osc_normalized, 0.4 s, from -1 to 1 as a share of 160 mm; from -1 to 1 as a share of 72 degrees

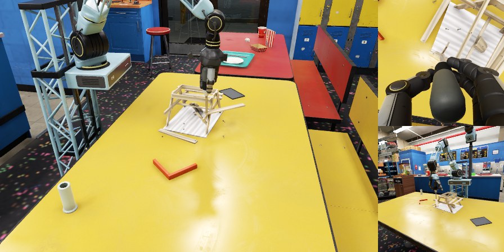R 644 -110 243, -6 1 -100, -12 99 2, 24, tips 0 -21 175, 30 20 177, 0 26 178, -30 95 176. Base. Camera 729 -1325 729, -13 86 -49, 99 14 -1

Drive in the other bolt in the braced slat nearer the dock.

[0.003, 0.025, 0.006, 0.005, 0.002, 0.214, 0.88, 0.000, 0.000, 0.000, 0.000, 0.000, 0.000, 0.000, 0.000, 0.000, 0.000, 0.000, 0.000, 0.000, 0.000, 0.000]
